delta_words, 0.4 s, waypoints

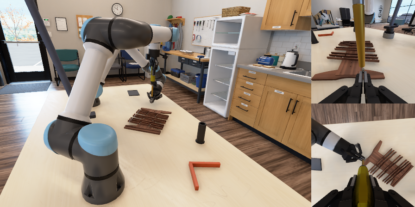R -9 241 1198, -2 100 1, 32 1 -95, 28. L -12 458 1212, -27 39 -88, -95 0 30, 2. Camera 521, 1 37 93, 100 -3 0

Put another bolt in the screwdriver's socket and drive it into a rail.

R right 1 away 1 tipaway 0 close 10 L left 1 away 13 tipnear 1 close 2
